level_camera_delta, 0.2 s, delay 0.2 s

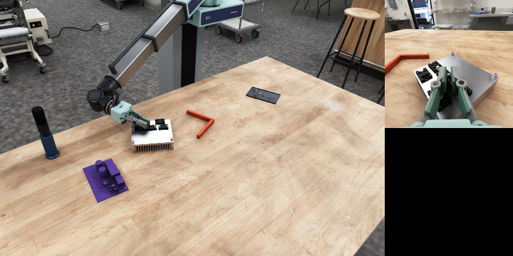R -151 658 877, 88 12 -45, -46 2 -89, 8. Base. Camera 723, 3 61 79, 100 -4 0

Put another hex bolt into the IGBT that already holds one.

R500500500500500500515
